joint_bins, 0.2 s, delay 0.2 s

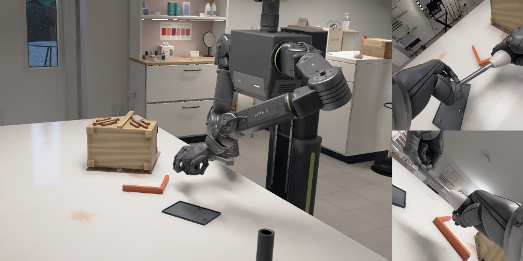R joints 8 -1 -66 91 -73 -70 82, 442 94 70, 71 -3 -71, 71 -3 71, 0, tips 13 38 102, 17 47 104, 5 28 97, -11 39 103, -24 40 91. L joints 81 69 -113 118 46 -29 57, 454 220 94, -6 -21 -98, -95 32 -1, 0, tips 14 -33 90, 16 -46 92, 6 -38 52, -8 -36 47, -19 -35 43. Torso joints 731. Base. Camera 1152 1484 622, -47 -84 -26, -88 48 4

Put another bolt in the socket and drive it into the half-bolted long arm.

128 128 128 128 128 128 128 0 128 128 128 128 128 128 128 128 128 128 128 128 128 128 128 128 128 128 128 128 128 128 10 128 128 128 128 127 128 128 128 128 128 128 128 127 127 129 128 128 128 128
